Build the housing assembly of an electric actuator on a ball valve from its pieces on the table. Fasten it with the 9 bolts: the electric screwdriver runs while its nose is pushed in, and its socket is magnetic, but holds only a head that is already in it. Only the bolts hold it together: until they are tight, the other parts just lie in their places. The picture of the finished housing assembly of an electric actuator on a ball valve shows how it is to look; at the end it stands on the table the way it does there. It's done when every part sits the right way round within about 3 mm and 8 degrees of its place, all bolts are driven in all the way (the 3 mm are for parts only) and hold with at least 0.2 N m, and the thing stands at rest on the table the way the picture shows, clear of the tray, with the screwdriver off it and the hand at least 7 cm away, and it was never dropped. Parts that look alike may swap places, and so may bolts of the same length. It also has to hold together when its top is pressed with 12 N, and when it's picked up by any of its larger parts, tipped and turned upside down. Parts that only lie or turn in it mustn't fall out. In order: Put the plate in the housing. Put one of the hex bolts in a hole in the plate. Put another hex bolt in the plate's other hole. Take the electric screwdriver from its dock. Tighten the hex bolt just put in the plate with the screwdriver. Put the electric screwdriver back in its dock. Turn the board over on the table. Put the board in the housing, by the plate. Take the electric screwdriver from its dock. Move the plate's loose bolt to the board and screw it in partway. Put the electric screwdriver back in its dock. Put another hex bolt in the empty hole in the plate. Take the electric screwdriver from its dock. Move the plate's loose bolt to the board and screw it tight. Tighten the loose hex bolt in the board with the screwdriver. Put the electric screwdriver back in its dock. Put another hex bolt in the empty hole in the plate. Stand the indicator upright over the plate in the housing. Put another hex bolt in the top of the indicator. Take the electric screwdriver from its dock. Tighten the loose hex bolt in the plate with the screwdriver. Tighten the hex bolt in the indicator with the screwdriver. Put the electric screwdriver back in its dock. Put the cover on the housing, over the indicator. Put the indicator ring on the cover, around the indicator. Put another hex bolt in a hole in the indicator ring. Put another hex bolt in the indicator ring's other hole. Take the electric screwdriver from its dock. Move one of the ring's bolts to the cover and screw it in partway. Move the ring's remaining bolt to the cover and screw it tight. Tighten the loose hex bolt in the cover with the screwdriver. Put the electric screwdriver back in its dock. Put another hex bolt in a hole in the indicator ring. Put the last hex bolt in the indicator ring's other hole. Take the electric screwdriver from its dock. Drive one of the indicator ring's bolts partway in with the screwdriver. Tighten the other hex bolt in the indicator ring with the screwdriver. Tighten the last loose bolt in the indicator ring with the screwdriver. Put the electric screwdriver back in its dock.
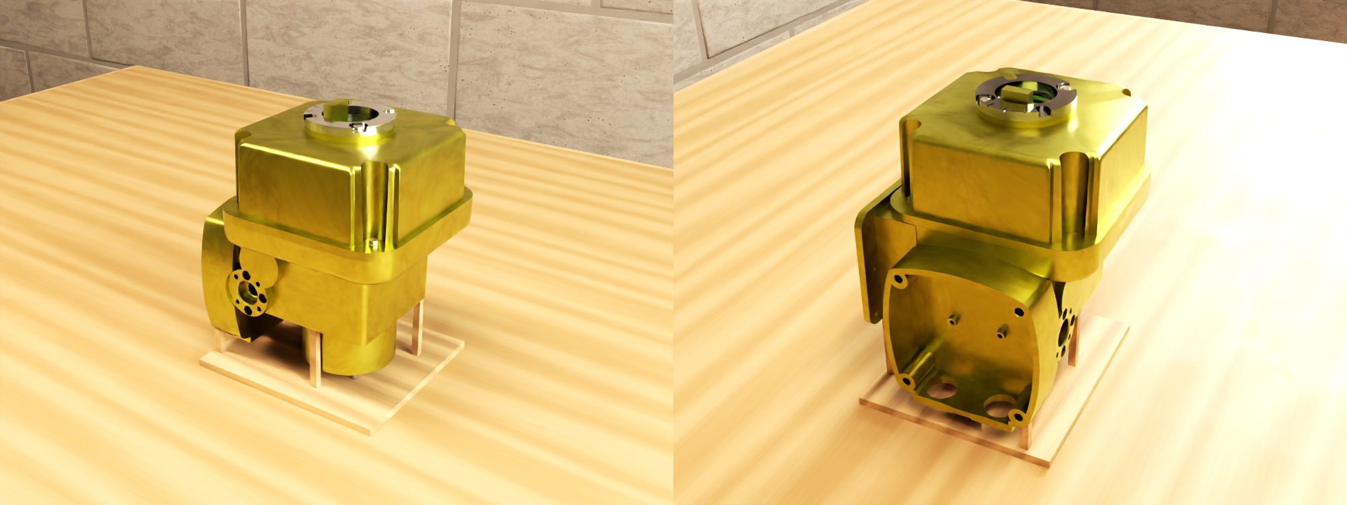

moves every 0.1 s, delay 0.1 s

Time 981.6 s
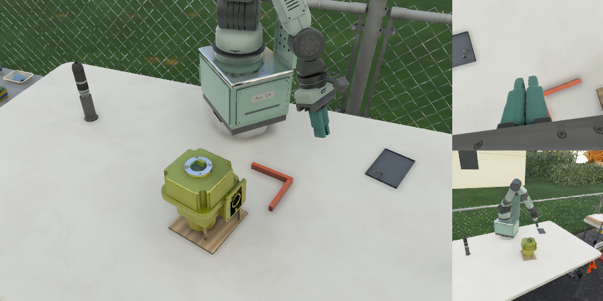C540 R556651446527593474431500428006e503529489

R478497489495497495500
R474496487494497494500
R465494482492494491500
R457493479491492488500
